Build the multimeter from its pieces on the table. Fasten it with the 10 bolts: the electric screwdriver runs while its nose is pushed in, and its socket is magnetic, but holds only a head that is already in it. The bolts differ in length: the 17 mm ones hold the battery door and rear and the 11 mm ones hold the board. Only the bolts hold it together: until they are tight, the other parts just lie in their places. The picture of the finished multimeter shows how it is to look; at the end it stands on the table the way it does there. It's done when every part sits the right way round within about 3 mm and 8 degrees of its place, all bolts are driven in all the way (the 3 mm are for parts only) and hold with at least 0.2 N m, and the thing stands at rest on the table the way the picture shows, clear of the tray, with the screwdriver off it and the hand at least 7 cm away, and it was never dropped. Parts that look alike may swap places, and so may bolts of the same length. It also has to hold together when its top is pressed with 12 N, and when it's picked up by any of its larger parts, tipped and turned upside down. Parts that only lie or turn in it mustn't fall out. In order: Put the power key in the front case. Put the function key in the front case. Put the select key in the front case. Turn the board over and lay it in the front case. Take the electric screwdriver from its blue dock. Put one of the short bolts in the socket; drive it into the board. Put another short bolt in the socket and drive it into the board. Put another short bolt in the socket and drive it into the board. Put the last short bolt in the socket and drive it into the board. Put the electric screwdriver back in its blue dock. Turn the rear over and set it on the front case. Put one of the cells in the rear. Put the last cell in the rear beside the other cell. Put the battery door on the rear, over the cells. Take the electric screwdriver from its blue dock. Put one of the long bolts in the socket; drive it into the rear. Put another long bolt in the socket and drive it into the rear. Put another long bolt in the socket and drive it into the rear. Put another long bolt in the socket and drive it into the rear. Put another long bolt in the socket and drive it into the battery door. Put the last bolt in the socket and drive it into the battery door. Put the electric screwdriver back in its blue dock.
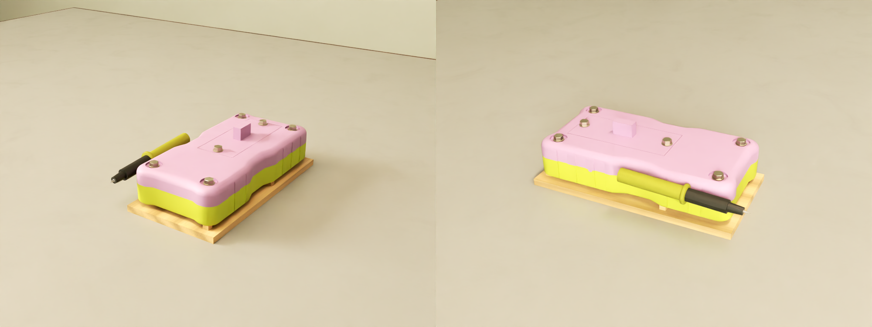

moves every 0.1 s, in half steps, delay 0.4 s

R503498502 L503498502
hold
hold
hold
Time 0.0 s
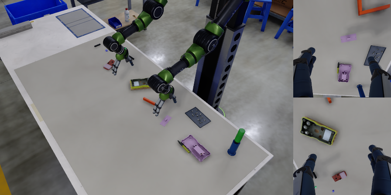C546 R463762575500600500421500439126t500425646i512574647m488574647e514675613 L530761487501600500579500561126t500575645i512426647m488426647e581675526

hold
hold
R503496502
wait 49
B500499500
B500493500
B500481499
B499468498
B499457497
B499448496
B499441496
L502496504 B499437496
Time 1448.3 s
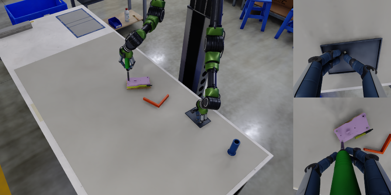C546 R470758574501600499595498470016t500483645i512516646m488517646e519701650 L587803498501600500462500593004t500511645i512490647m488490647e600697552

L500498503t500487494i500510496m500510496
Lt500486493i500511495m500511495
Lt500491496i500507497m500508497
Lt500492496m500508496
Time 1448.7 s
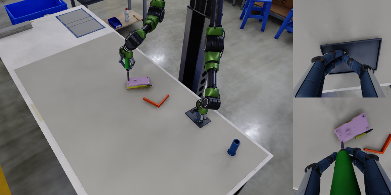C546 R470758574501600499595498470016t500483645i512516646m488517646e519701650 L587803498501600500462500593000t500506644i512495646m488494646e600697552

L500498503t500491495i500507497m500509496
Lt500490495
Li500508496m500510495
Ri500495498
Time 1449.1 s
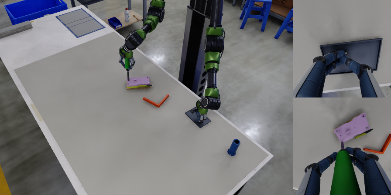C546 R470758574501600499595498470016t500483645i512516646m488517646e519701650 L587803498501600500462500593000t500502643i512499645m488496645e600697552

hold
hold
hold
hold
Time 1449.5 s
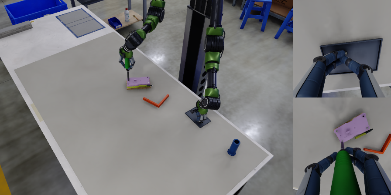C546 R470758574501600499595498470016t500483645i512516646m488517646e519701650 L587803498501600500462500593000t500502643i512499645m488497645e599697551

Lt500487492i500510494m500512494
L499496504t500484490i500512493m500514493
L499494504i500513493
L500492503t500483490m500515493
L500490503t500483489i500514492m500515492
L502488504t500482489
L501488506t500481488i500515492m500516491
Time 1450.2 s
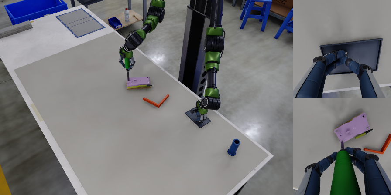C546 R470758574501600499595498470016t500483645i512516646m488517646e519701650 L587803498501600500462500593000t500501643i512499644m488497645e599697552

hold
L500492503t500480487i500516491m500517491
L500494503t500479486m500517490
Li500517490m500517490
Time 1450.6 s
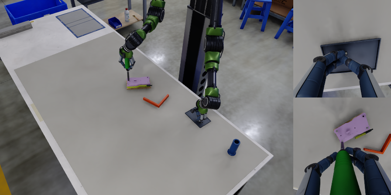C546 R470758574501600499595498470016t500483645i512516646m488517646e519701650 L587802498501600500462500593000t500501643i512499644m488498645e600698554

Lt500478485i500518490m500518490
Li500518489m500518489
Lt500477484
hold
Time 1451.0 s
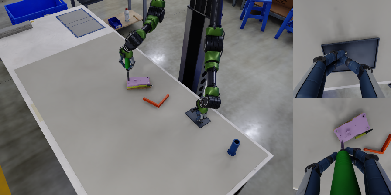C546 R470758574501600499595498470016t500483645i512516646m488517646e519701650 L587801498501600500462500593000t500501642i512499644m488499645e600699554

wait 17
Rt500516493i500490496m500485494 L500492503
Rt500523489i500485494m500480492 L499484502
Ri500484494 L499474502
Rt500523489m500479492 L500470503
L503474505
hold
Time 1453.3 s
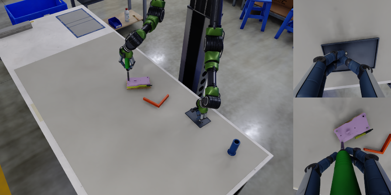C546 R470758574501600499595498470015t500484645i512516646m488517646e519701650 L587800498501600500462500593000t500501642i512499644m488499644e600699555

Ri500485494m500480491 L502492504
Rt500522489
Rt500522490i500486494m500481492
hold
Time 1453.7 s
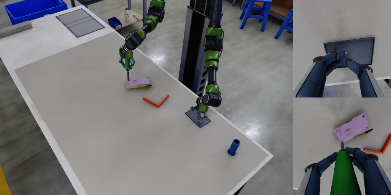C546 R470758574501600499595498470015t500484645i512515646m488516646e519701650 L587796498501600500462500593000t500501642i512499644m488499644e600701559

hold
R500492503 L500492503
R500480503t500521490e498482496 L500482503e500482497
R500466503e498468496 L500468503e498468496
R500460503e500458497 L500462503e499456494
R502470504t500522490 L500470503
hold
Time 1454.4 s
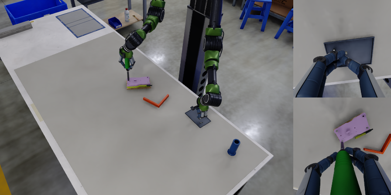C546 R470758574501600499595498470015t500484645i512515646m488516646e519701650 L587795498501600500462500593000t500501642i512499644m488499644e600701559

hold
hold
hold
Rt500521490
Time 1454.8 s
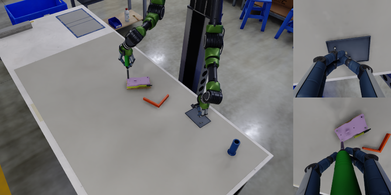C546 R470752574501600499595498470015t500484645i512515646m488516646e519696650 L587790498501600500462500593000t500501642i512499644m488499644e600696559

hold
hold
hold
R503496500t500522490 L498496506499498502500
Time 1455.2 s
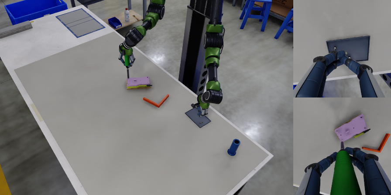C546 R470752574501600499595498470015t500484645i512515646m488516646e519696650 L587790498501600500462500593000t500501642i512499644m488499644e600696559

R515494494498498496500 L489496514498494509500
R534490483495494493500 L476494527497488520500
R560486468491490488500 L459490546497478536500
R583482456488486483500t500521490 L445486561496470550500
R598482447486484479500 L433484569496464560500
R606484443486482476500 L428486573495462565500
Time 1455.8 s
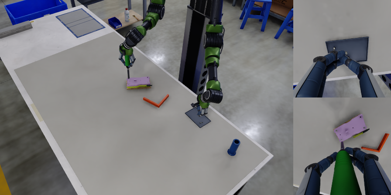C546 R472752573503600499596497471015t500484645i512515646m488516646e519696649 L585790500496600499460499591000t500501642i512499644m488499644e601698562

R607486439486482476500 L425486576494460566500
R607486439486480476500t500522490 L424488578494460566500
R604484442486482476500 L426488579495460568500
R604484449487482477500 L427488577494460569500
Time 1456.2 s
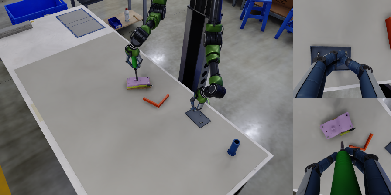C546 R488749564514599492597484481015t500484645i512515646m488516646e523696647 L574788510466594493445485582000t500501642i512499644m488499644e604704579

R601482452487482477500t500521490 L426488579494460569500
R596482456488484480500 L426488579494460566500
R575486462488488483500 L427488577495460565500
R551492474491492488500 L434490571494464559500
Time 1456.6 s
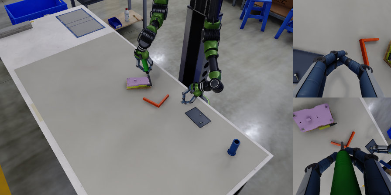C546 R507747553529595487595470493015t500484645i512515646m488516646e526694643 L560785523435573479437464569000t500501642i512499644m488499644e604707597

R527496488t500522490m500480491 L448492556496470548500
L465494538497480533500
L483496522
L494498511499496507500
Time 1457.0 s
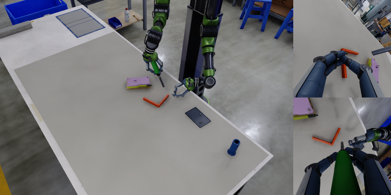C546 R521746546540590484592460503015t500484645i512515646m488516646e528692640 L546783535419544461441441556000t500501642i512499644m488499644e604708609

Rt500521490
hold
hold
Rt500522490
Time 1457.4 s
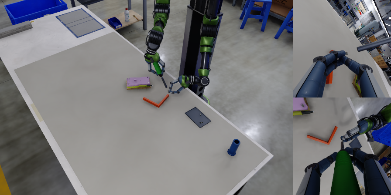C546 R523745545541590483591459505015t500484645i512515646m488516646e529692640 L542782540418531453445434551000t500501642i512499644m488499644e605708610

hold
hold
hold
hold
hold
Rt500521490
hold
hold
hold
Rt500522490
hold
hold
hold
hold
Rt500521490
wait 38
R503500500
R507506498
R512512497
R514516498
R513516500
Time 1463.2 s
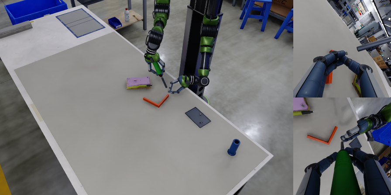C546 R523746544541590483591459505015t500484645i512515646m488516646e529692640 L542782540418531453445434551000t500501642i512499644m488499644e605708610

R510514500
hold
hold
hold
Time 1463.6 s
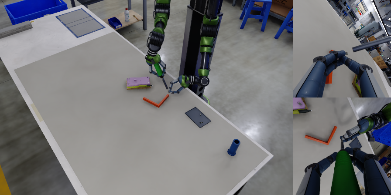C546 R525749544541590483591459504015t500484645i512515646m488516646e529692639 L542782540418531453445434551000t500501642i512499644m488499644e605708610

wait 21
R502498504
R501502506
R502504507
R503504505
R503502502
